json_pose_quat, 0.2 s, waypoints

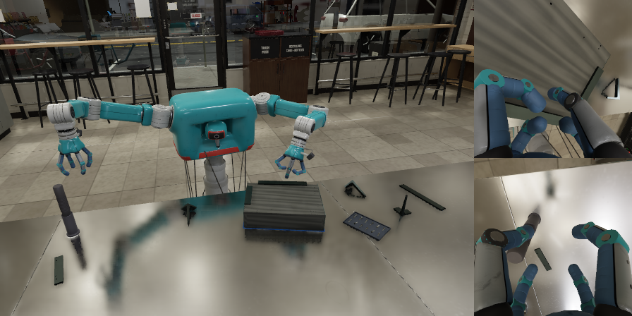R 395 -619 265, 0 0 -100, 86 51 0, 64, tips 0 -39 123, 39 0 123, 0 39 123, -39 0 123. L 576 159 162, 20 -42 -88, 77 -49 41, 6, tips 0 0 123, 19 0 91, 0 -19 91, -19 0 91. Base. Camera 1542 -378 793, -85 28 -45, 33 94 -3
{"right": {"position": [0.395, -0.619, 0.265], "rotation": [0.002, -0.493, -0.870, 0.000], "gripper": 0.064, "thumb": [0.000, -0.039, 0.123], "index": [0.039, 0.000, 0.123], "middle": [0.000, 0.039, 0.123], "ring": [-0.039, 0.000, 0.123]}, "left": {"position": [0.576, 0.159, 0.162], "rotation": [0.242, 0.863, 0.444, -0.009], "gripper": 0.006, "thumb": [0.000, 0.000, 0.123], "index": [0.019, 0.000, 0.091], "middle": [0.000, -0.019, 0.091], "ring": [-0.019, 0.000, 0.091]}, "base": [0.000, 0.000, 0.000]}

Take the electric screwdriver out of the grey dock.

{"right": {"position": [0.411, -0.608, 0.265], "rotation": [0.000, -0.475, -0.880, -0.001]}, "left": {"position": [0.568, 0.174, 0.163], "rotation": [0.242, 0.854, 0.461, -0.004], "gripper": 0.007, "thumb": [0.000, 0.001, 0.124], "index": [0.020, 0.000, 0.092], "middle": [0.000, -0.020, 0.091], "ring": [-0.020, 0.000, 0.091]}, "base": [0.004, -0.002, 0.034]}
